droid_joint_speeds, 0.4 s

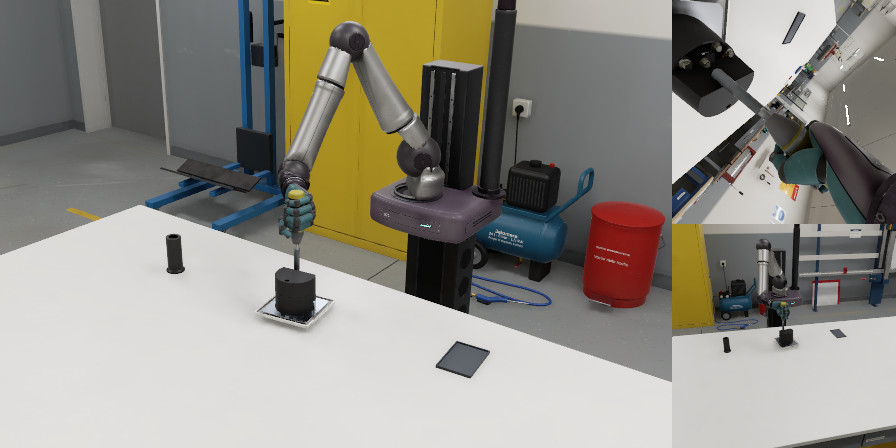R joints 47 33 19 121 -82 -66 -69, 556 -57 230, 100 6 -6, -7 99 -15, 0, tips 36 62 104, 19 34 73, 5 35 74, -9 28 69, -20 28 68. Torso joints 629. Base. Camera 1727 956 880, -74 -55 -38, -60 80 1

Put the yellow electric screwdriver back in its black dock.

[0.01, -0.04, 0.00, 0.01, -0.01, -0.01, 0.03, 1.00, 0.000, 0.000, 0.000, 0.000, 0.000, 0.000, 0.000, 0.000, 0.000, 0.000, 0.000, 0.000, 0.000, 0.000, 0.000, 0.000, 0.000, 0.000, 0.000]
